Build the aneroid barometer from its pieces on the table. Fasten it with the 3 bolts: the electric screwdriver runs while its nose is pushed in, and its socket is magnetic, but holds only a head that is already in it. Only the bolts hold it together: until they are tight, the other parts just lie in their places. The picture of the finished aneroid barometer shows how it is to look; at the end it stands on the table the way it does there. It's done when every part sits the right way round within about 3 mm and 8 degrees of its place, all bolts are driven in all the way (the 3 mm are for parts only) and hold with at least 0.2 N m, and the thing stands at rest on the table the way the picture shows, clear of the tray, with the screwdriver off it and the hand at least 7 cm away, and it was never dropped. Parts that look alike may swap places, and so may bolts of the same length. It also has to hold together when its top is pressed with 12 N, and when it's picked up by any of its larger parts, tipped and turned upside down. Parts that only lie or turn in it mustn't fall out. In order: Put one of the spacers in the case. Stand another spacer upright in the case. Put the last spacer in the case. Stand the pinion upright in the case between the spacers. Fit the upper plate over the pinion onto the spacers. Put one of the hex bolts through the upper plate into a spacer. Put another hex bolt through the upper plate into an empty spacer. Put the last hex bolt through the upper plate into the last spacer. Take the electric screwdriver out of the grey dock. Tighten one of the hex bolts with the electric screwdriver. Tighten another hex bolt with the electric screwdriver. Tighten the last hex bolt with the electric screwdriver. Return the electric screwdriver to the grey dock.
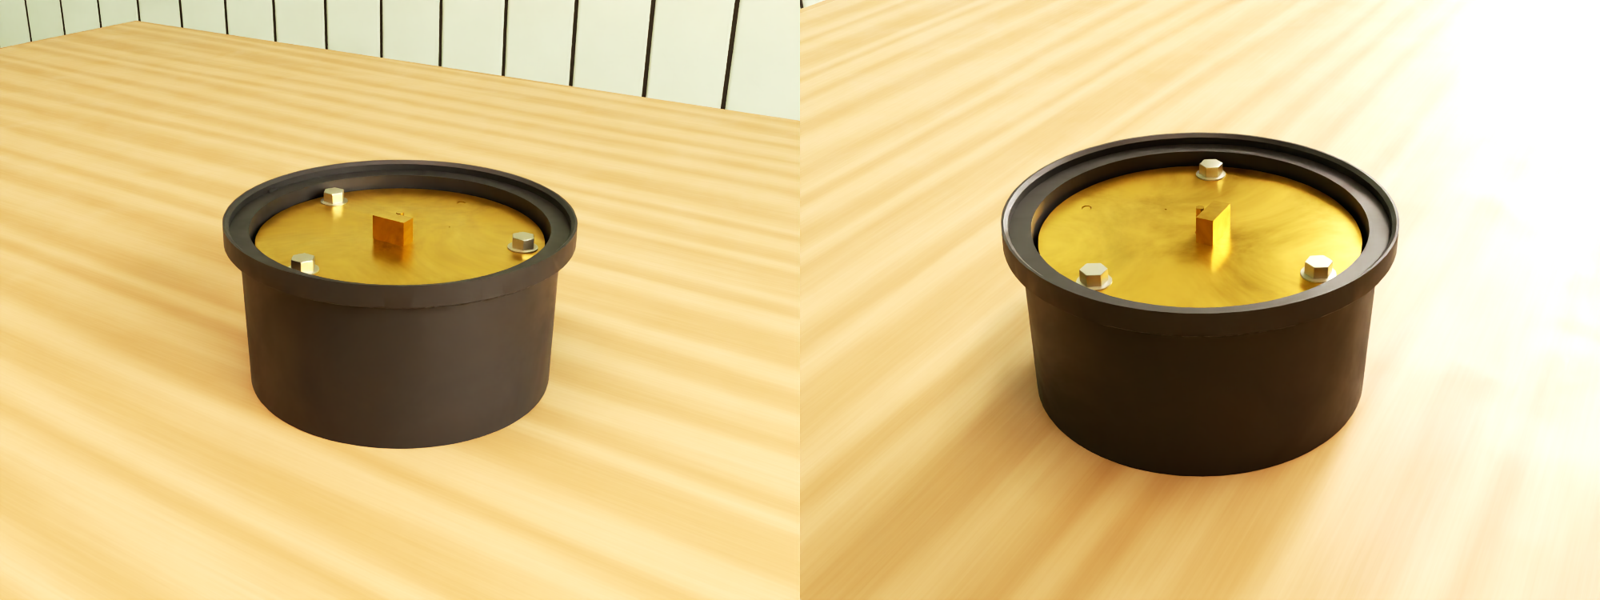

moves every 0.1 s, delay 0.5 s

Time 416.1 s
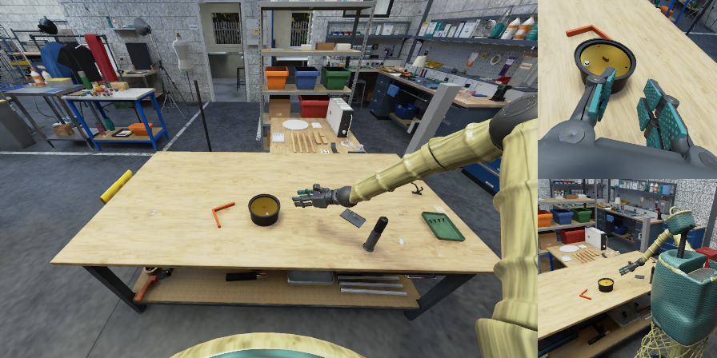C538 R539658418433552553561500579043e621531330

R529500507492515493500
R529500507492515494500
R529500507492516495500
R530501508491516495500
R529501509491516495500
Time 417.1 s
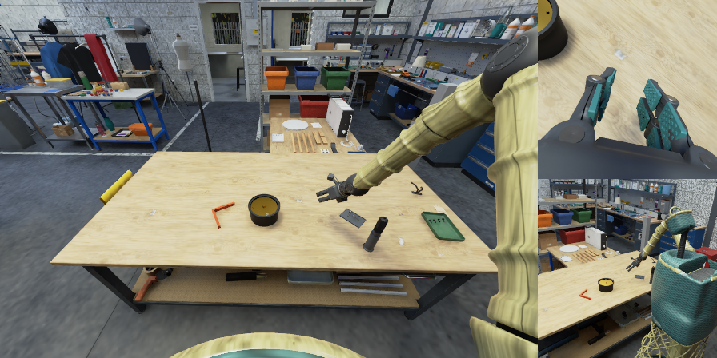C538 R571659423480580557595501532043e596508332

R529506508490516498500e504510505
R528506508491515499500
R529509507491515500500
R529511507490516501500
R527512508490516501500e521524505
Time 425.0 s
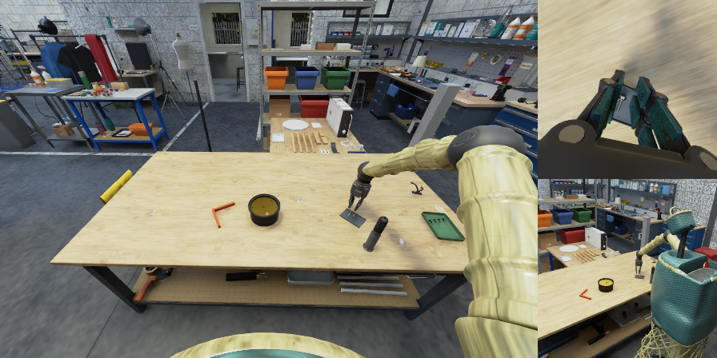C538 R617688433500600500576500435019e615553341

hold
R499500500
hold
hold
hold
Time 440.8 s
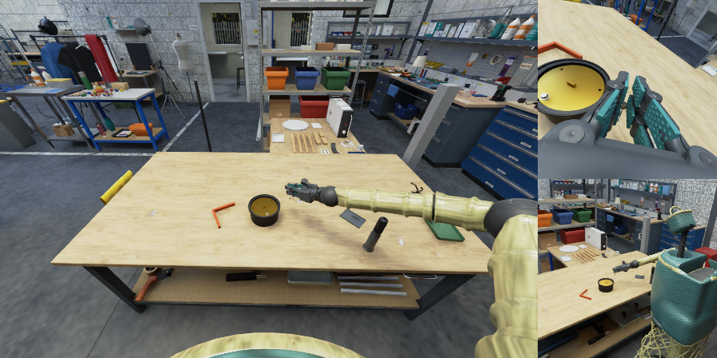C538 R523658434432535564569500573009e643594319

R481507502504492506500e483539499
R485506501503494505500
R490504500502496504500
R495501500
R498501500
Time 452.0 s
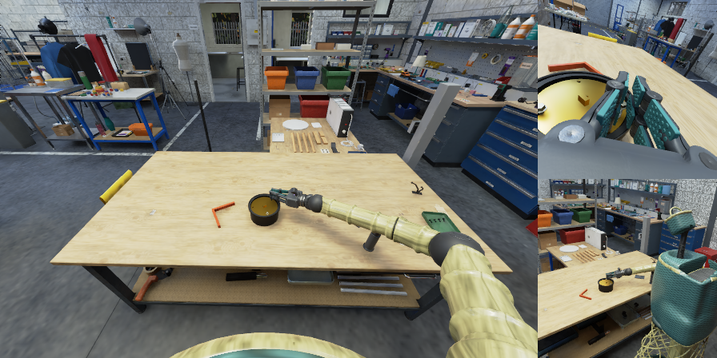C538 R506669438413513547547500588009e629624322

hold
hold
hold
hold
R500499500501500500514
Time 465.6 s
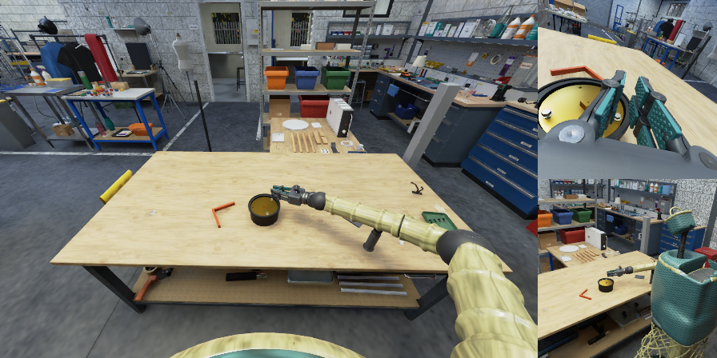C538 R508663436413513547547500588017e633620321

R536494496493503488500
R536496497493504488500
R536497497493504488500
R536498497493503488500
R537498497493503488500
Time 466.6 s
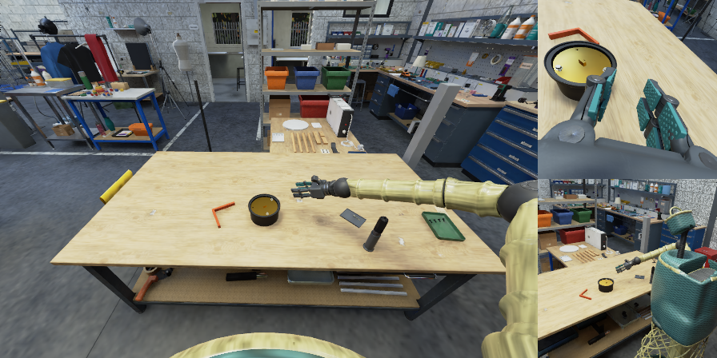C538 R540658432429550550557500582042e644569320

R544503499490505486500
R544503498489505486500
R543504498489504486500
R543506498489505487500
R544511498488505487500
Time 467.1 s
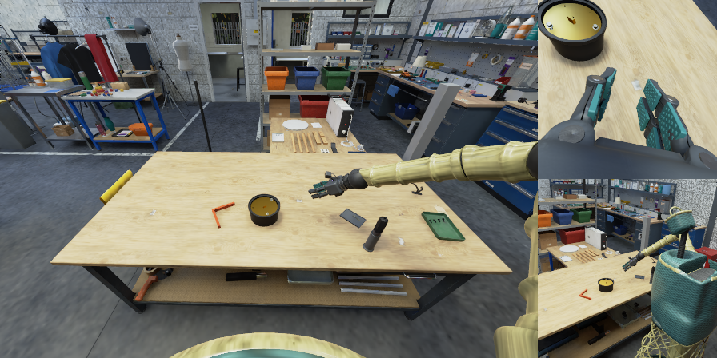C538 R564658430446572544563500578042e635540322

R544514498488505486500e460488520
R541519498488505487500
R537523498488504488500
R531526499489504488500
R525528500489504489500
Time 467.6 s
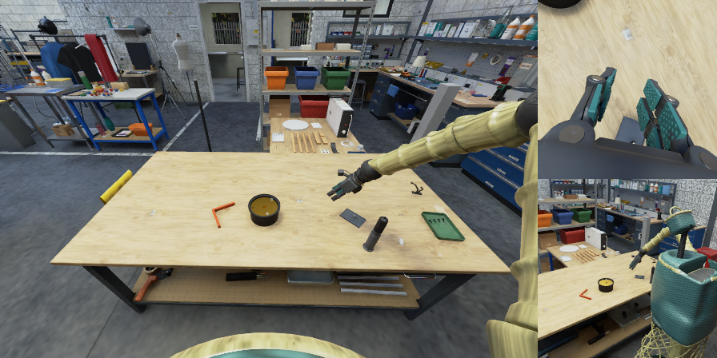C538 R588662428468589531570500571042e617522328

R517528500490503490500
R510527501492503492500
R505524501494503493500
R502520500495502494500
R500513500496501496500
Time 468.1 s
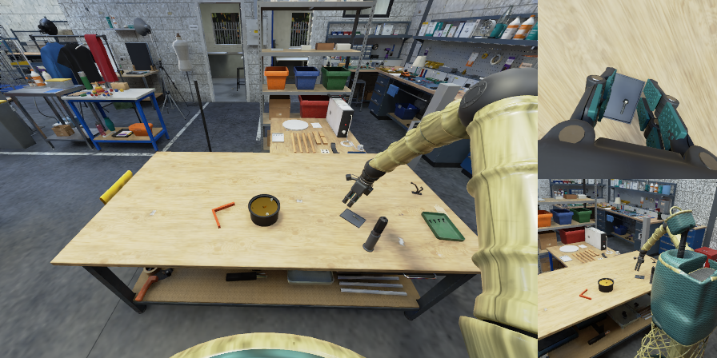C538 R606673426487598515575500566042e603525337

R500508500
R499503500499500499500
R499501499
hold
hold
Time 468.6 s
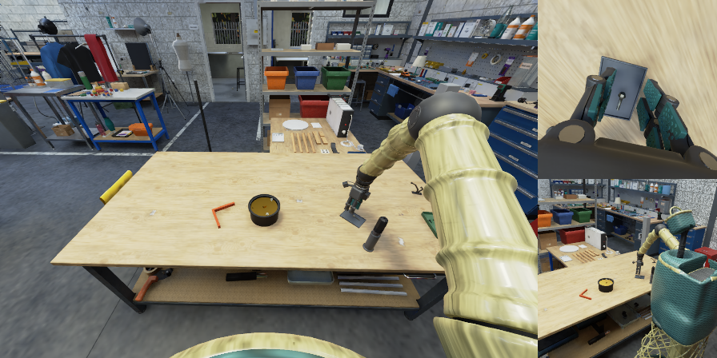C538 R611686426499600501579500562042e588538349

hold
hold
hold
hold
hold
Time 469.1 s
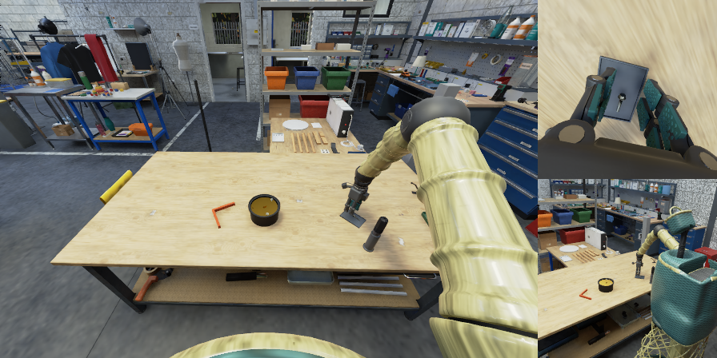C538 R611687426500600500579500562042e587539350

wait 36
R500500500500500500477
R499501500
R499503499
R499506499500499500500
R499509499
R499510499
R499509499
R499506500
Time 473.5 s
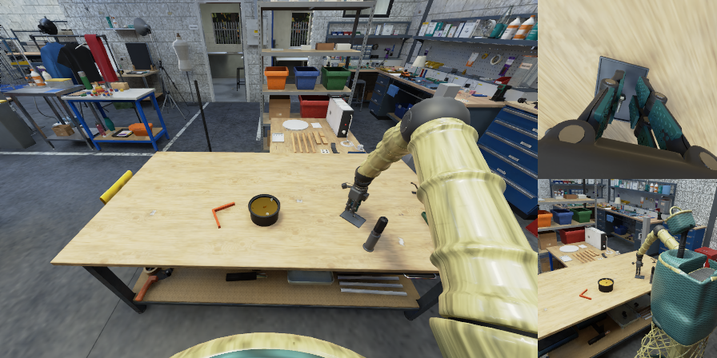C538 R611688426500600500579500562020e587540350

R499504500
hold
hold
hold
hold
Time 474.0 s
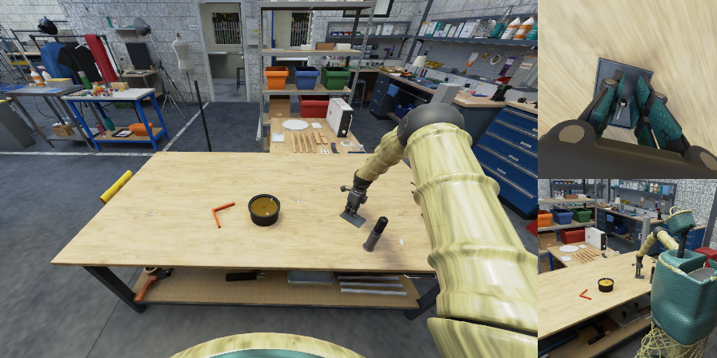C538 R610693426500600500578500563019e587543351

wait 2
R499500500
R499501500
R500502500
R500502500
R500502500
hold
R499501499
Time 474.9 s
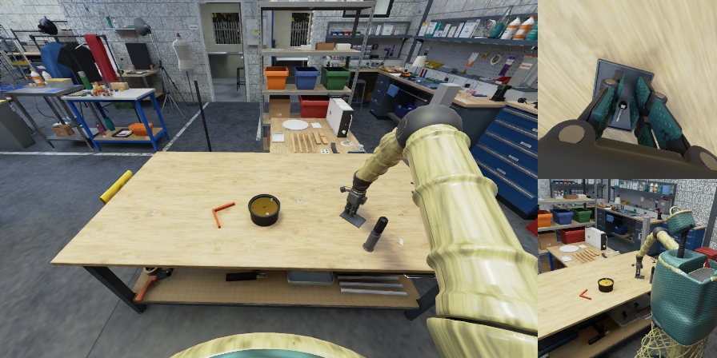C538 R610693426500600500578500562019e587544351

R499502499
R500502500
R500502500
hold
hold
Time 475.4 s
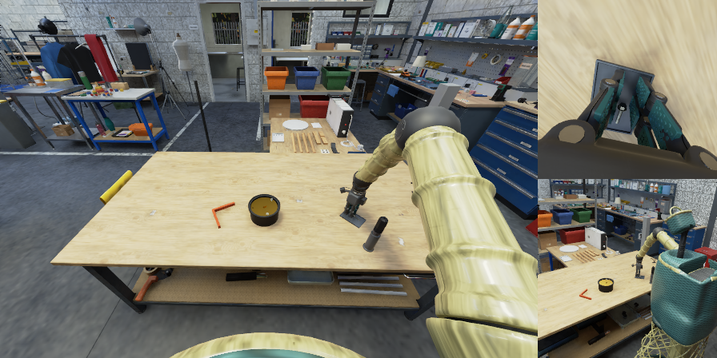C538 R610694426500600500578500562019e587545352

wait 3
R500503500500499500490
R500502500500499500490
R500502499500500500491
R500502499500500500495
R500502499500500500495
R500502500500500500495
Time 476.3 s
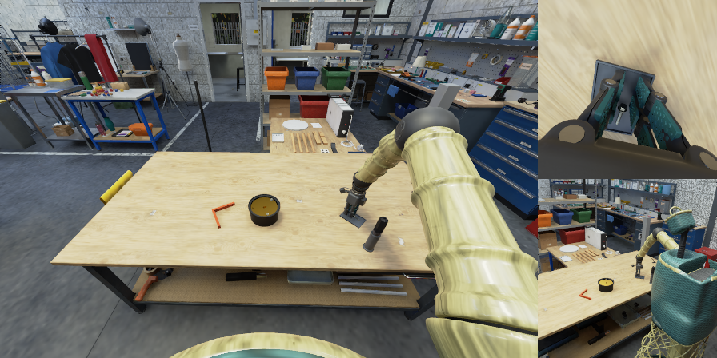C538 R610695426500600500578500563019e587545352

hold
hold
hold
hold
hold
hold
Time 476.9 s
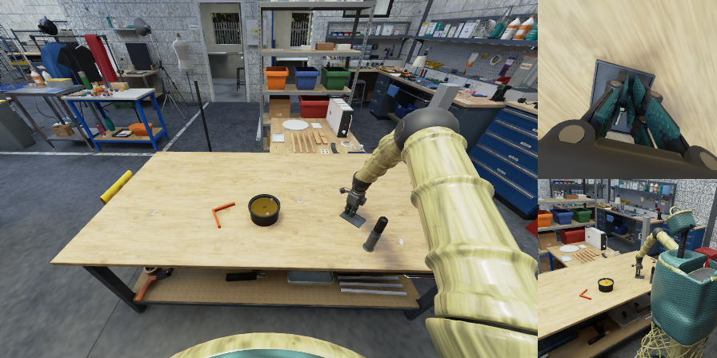C538 R610695426500600500578500563010e587546352

hold
Re460504510
hold
R498502500
hold
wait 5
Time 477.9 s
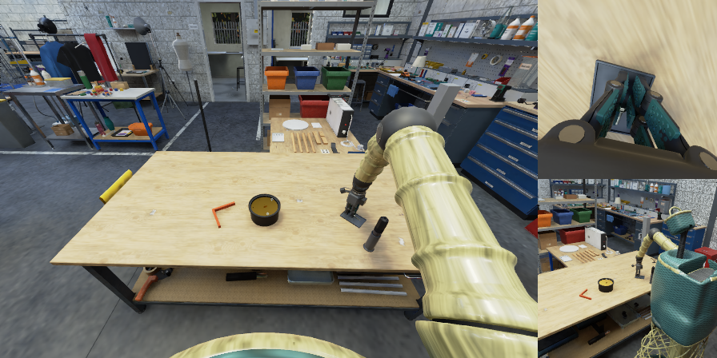C538 R610695426500600500578500563010e577546355

hold
hold
hold
hold
hold
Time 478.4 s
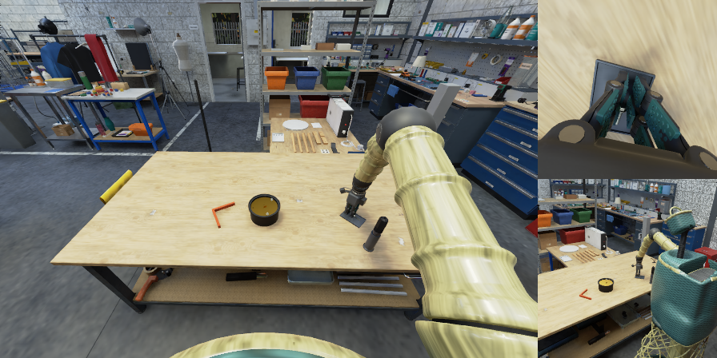C538 R610695426500600500578500563010e577546355

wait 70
R499499500
R499495499501501501500
R499485499502502502500
R497475499504502503500
R492466499506504505500
R487462498508506506500
R480461498510507507500
R472463497510507508500
R464467498511507508500
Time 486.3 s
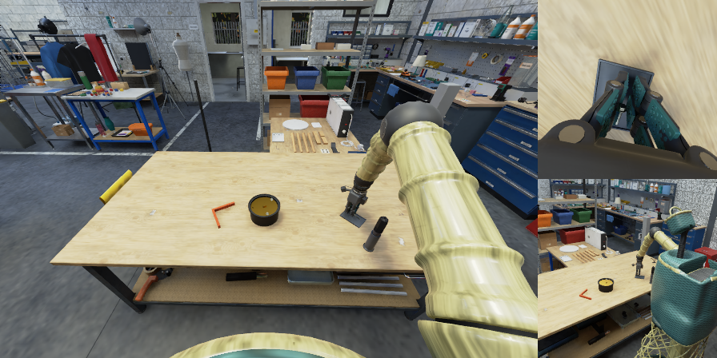C538 R610691426498600503579500561010e578543353

R459472499512508508500
R456478498512508508500
R454482497512508507500
R452486497512508507500
R450489497513507507500
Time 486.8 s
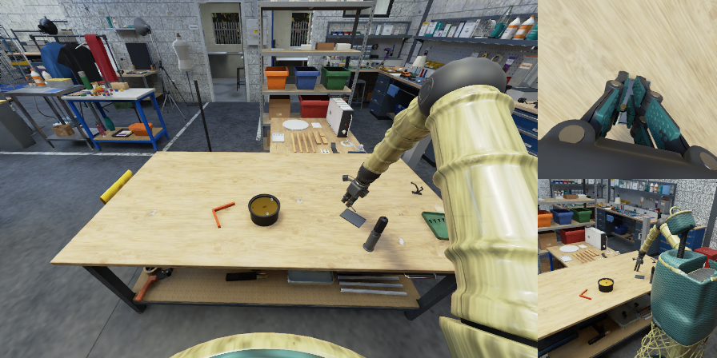C538 R597669425488596524586499551010e586518341

R451492497513507506500
R452493497513507505500e538521494
R451495498513507505500e533528499
R450495498513507505500
R451496498514507505500e518536509
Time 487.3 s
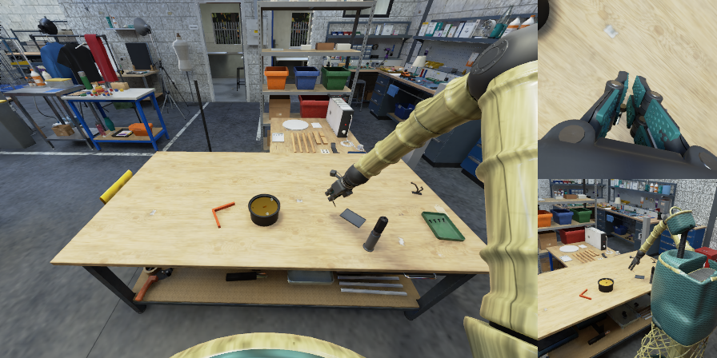C538 R572660425482586548593499537010e599511332

R451497498514507504500
R452499499513507504500
R452500499513507503500
R451501498514507502500
R450503498514507502500e465531527
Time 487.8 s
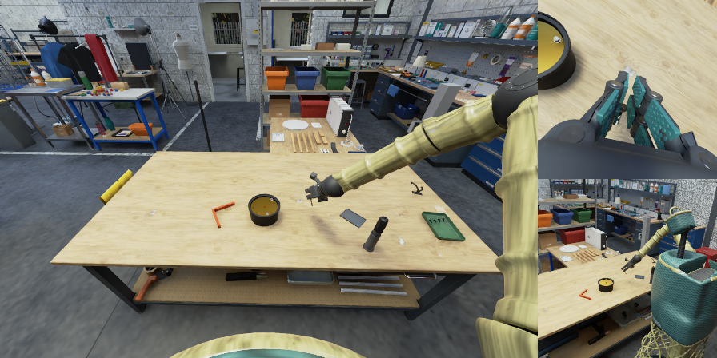C538 R545657424485571569597499523010e612524332

R451503499514507502500
R451503499513507501500
R451504499513507501500e448528524
R451505499513507501500
R453505499513507500500
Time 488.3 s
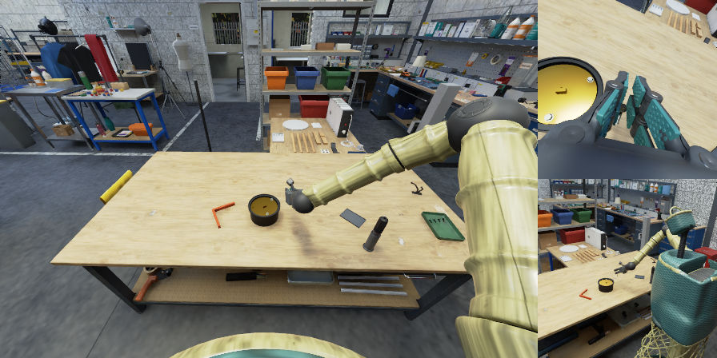C538 R519656424493551585600499509010e602540344

R458505498512506499500
R464505498510505500500e454524510
R470506498508504500500
R475506499507504499500
R480506499506503499500
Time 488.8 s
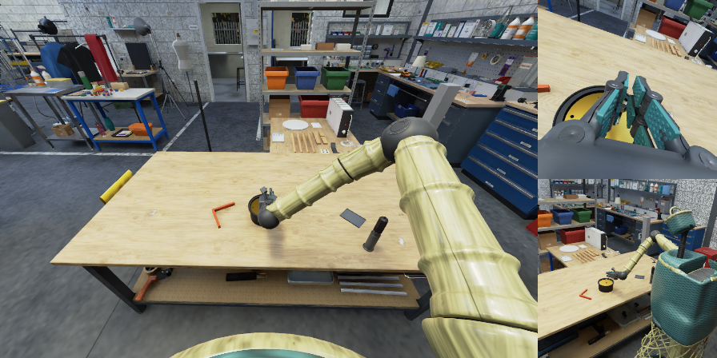C538 R494657425504530595600500495010e576556357

R486504500504502500500
R491503499503501500500
R496501500
hold
hold
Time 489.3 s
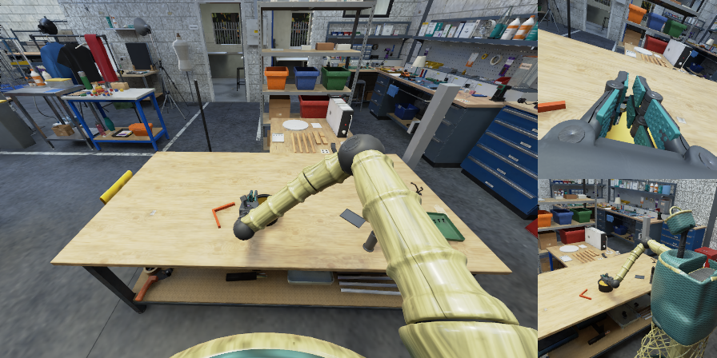C538 R479660425513515598599499487010e557567361

hold
hold
hold
hold
hold
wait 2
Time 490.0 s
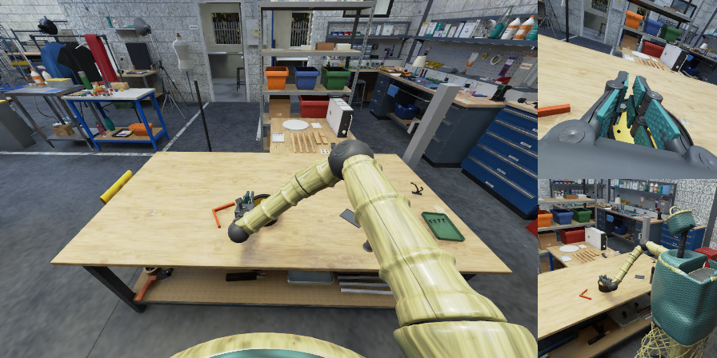C538 R476661425514513598599500486010e554569361

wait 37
R501502500
R503504500
R505507500
R506508499
R504507499
R501505500
hold
R500500500
hold
hold
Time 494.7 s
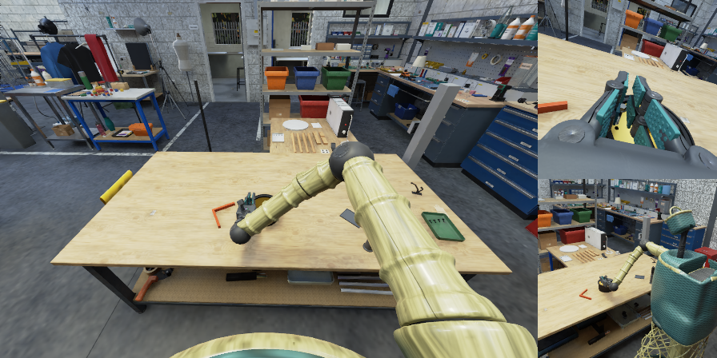C538 R478664424513513598599500487010e555572361

hold
hold
hold
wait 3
R500501500
hold
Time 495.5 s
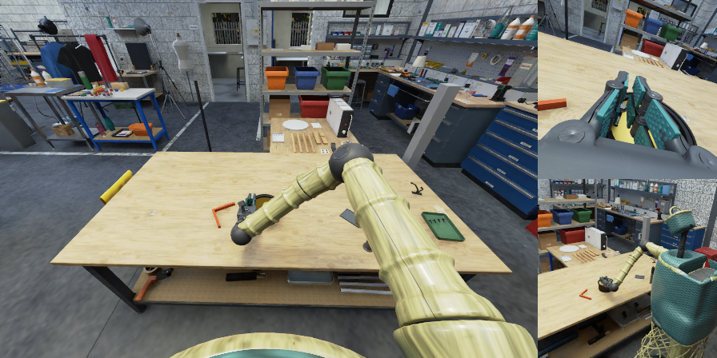C538 R478665425514513598599500486010e555572361

R500502500
R500502500
R499502499
R499502499
R500502500
R500502500
R500502500
R500502500
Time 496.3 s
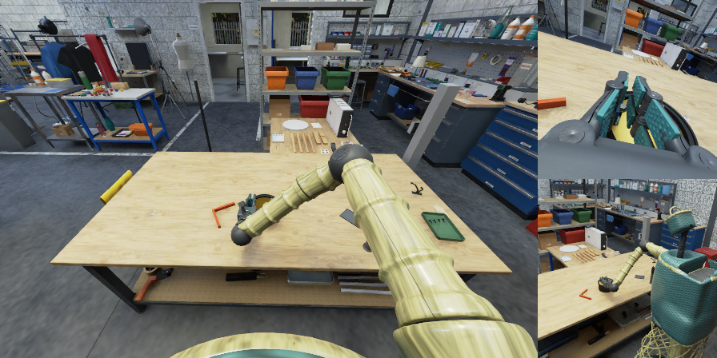C538 R478666425513513598599500486010e554573361

R500502500
R500502500
R500502500
R500502500
hold
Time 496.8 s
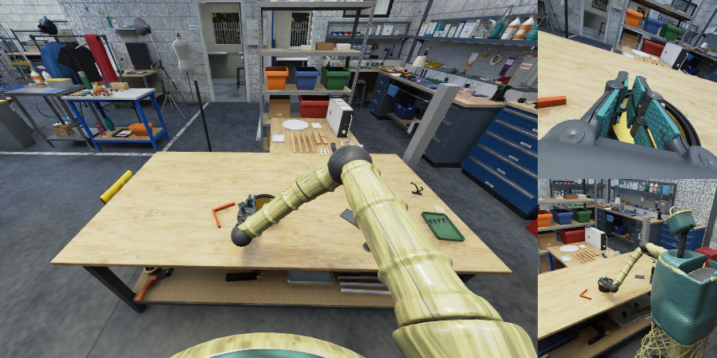C538 R478667425514513598599500486010e554574361

hold
hold
hold
Re531535498
hold
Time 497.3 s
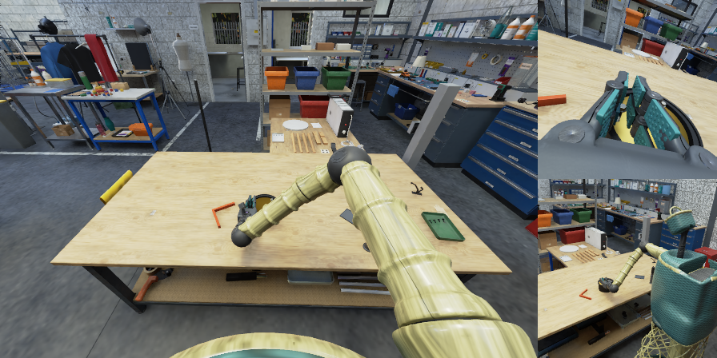C538 R478668425513513598599500486010e554575362

R503503500
R499500500
R498504500
R499505500
R501505500
R500504499
R500504500
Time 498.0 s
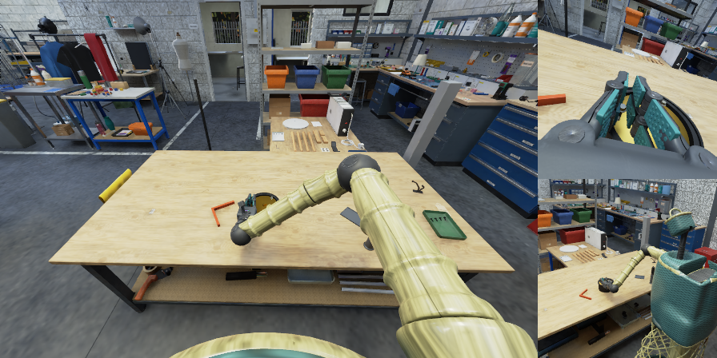C538 R478666424513513598599500487010e561581361

R500504500
hold
hold
hold
hold
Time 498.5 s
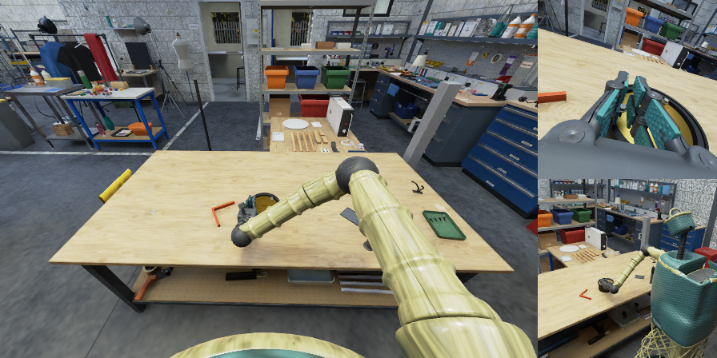C538 R478669425513513598599500486010e562583361

hold
R500500500500500500514
R500500500500500500507
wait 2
R500499500
R499496500
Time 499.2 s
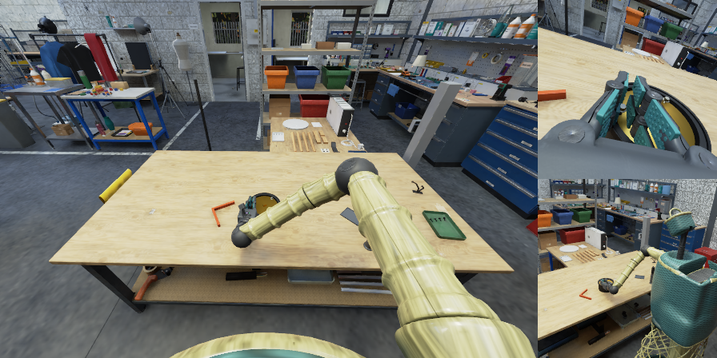C538 R478670424513513598599500486010e561584361

R499492499
R500487497
R500484495
R499485494
R499488495
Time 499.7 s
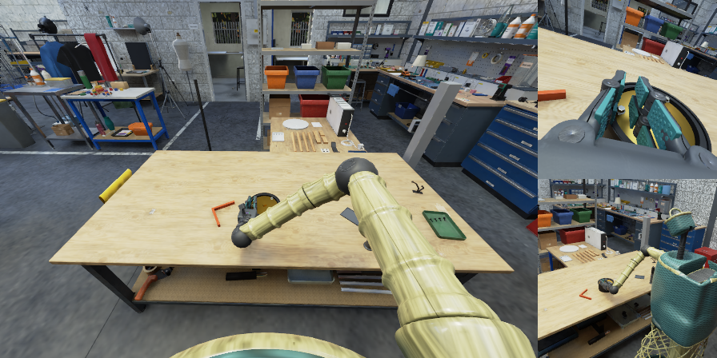C538 R478669425513513598599500486017e561583361

R500493497
R500498499
hold
hold
R500500500
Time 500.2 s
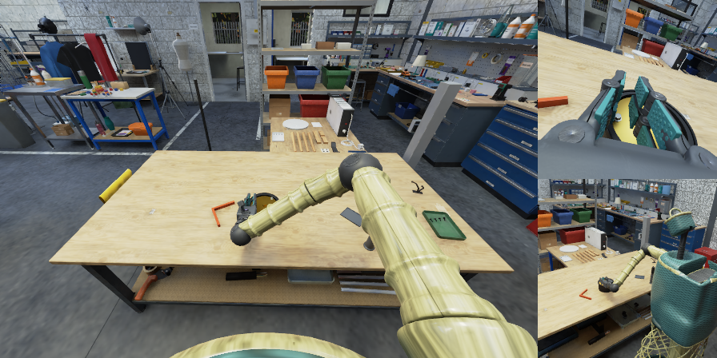C538 R478662422513513598599500487017e563578361

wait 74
R500499500
R501494499498500500500
R504488498496500500500
R511478496493499501500
R519470494490498501540e533464494
R529468491487498501540
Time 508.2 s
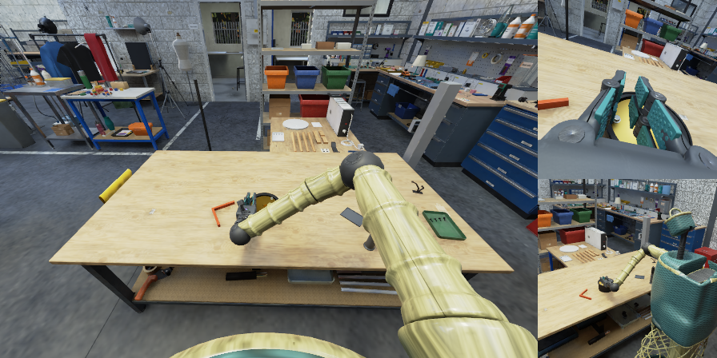C538 R478661422513513598599500486017e563578361

R536471489486498501540
R541477487486498501520
R544482487485498501500
R546485486485498501500
R547487485485498501500
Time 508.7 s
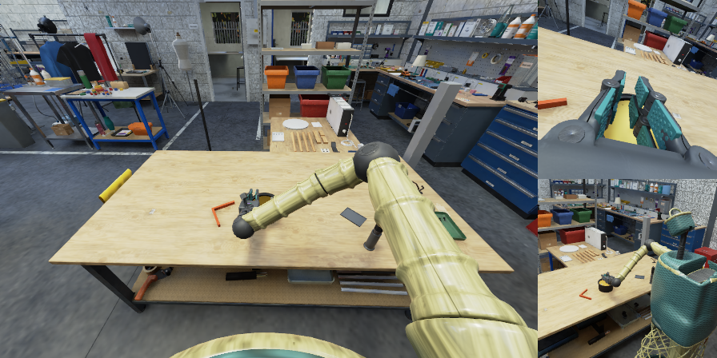C538 R484651420511525596599499488026e578564358

R547490485485498500500
R547492486485498500500
R547493486484498500500
R547493485484498500500
R547494485485498500500
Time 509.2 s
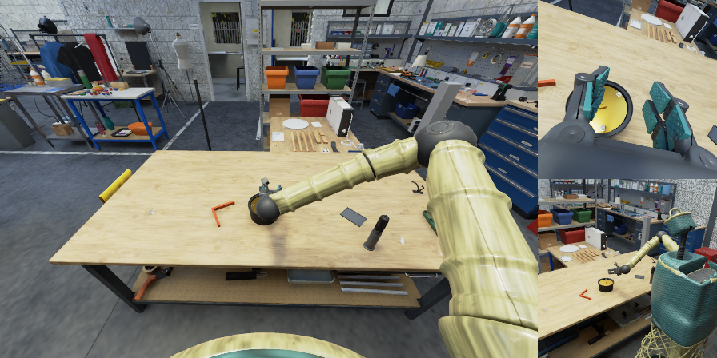C538 R507640412507550587600499492060e608548344

R547495486485498500500
R547496486484499500500
R547496486484499500500
R547497486485498499500
R548497486485498499500
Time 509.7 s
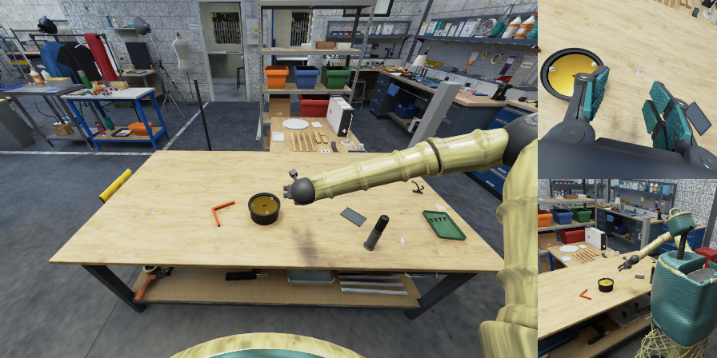C538 R532636403503571570600499497060e632538323

R548498486485498499500
R548498486484498499500
R548498486484498499500
R548498486484498499500
R549499486484498498500
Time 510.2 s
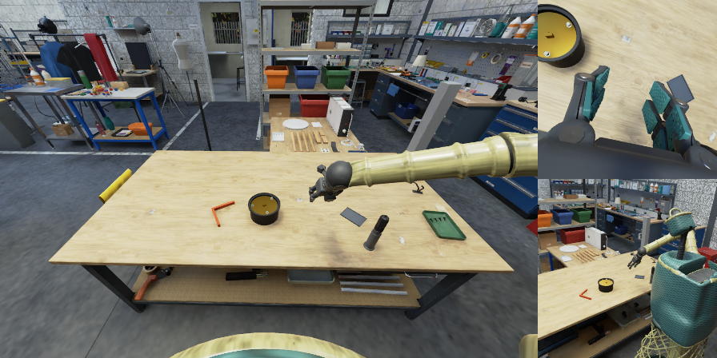C538 R557634394500588548600499501060e648533303

R549500485484498498500e514510482
R547500486484498498500
R545500487485498498500
R539500488487498497500
R533501490489499497500
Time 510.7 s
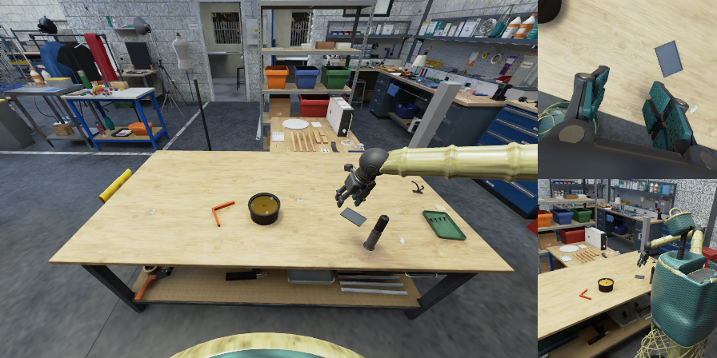C538 R583633386499598522600500505060e659536287

R526501492491499498500
R521502493493499498500
R516502495495499498500
R510501497496500499500
hold
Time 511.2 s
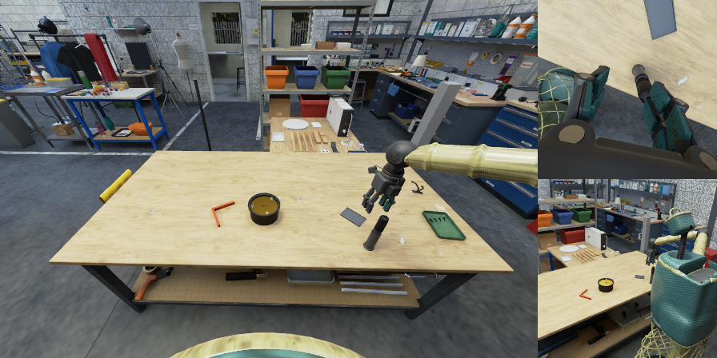C538 R606633378500600497600500509060e663540280

hold
hold
hold
hold
hold
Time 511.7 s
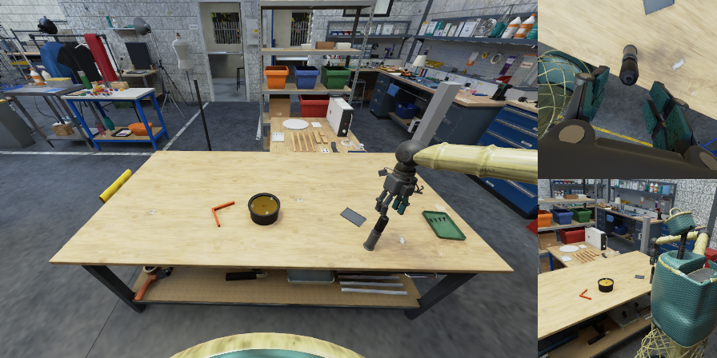C538 R615634375501599486599500510060e664540280

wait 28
R500501500500500500488
R499504500
R499510500
R499517500
R499523500
R499527500
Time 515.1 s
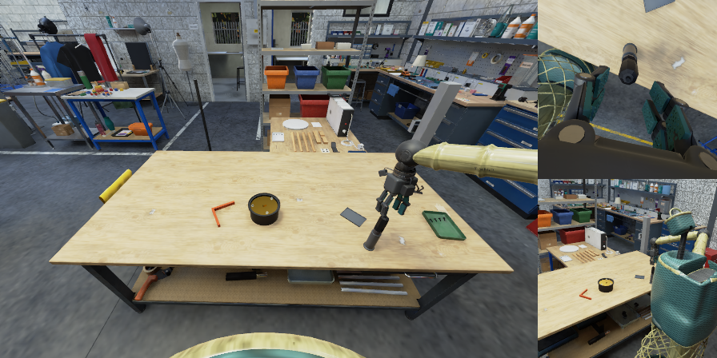C538 R615635375502599486599500510051e664540280

R499528499
R499525499
R499522500e500510505
R499518500
R500515500
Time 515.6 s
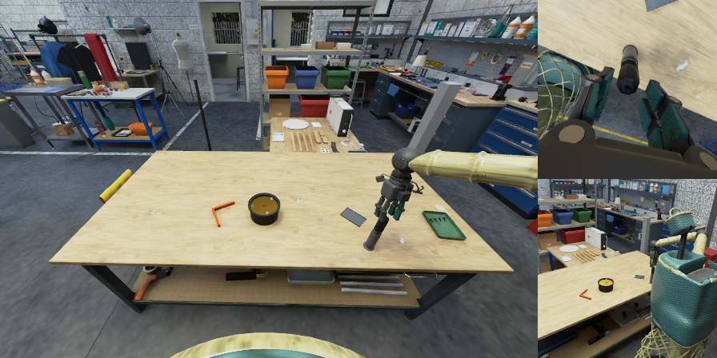C538 R615645375502599486599500510048e663543283

R500510500
R499506499
hold
hold
R500499500500500500467
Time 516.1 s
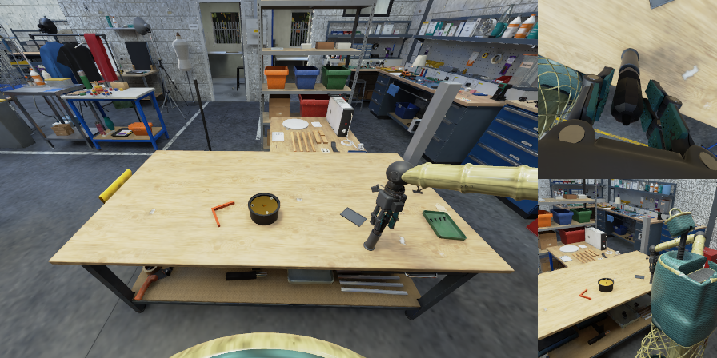C538 R614656375502599486599500510048e663547286

hold
hold
hold
hold
hold
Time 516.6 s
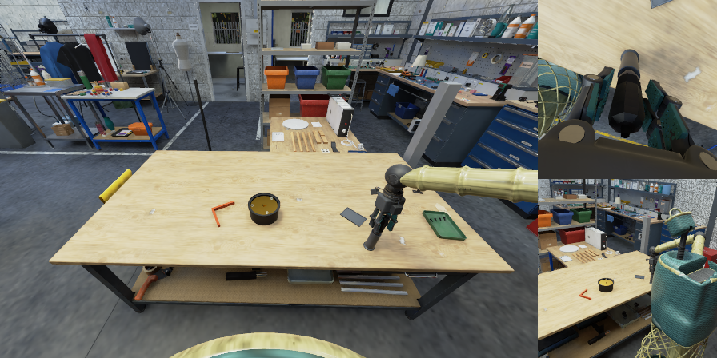C538 R615658375502599486599500510047e663547287

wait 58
R499499500
R499498500
R499495500
R499489500
R499482500
R499473500
R499467500
R499463500
R499463499
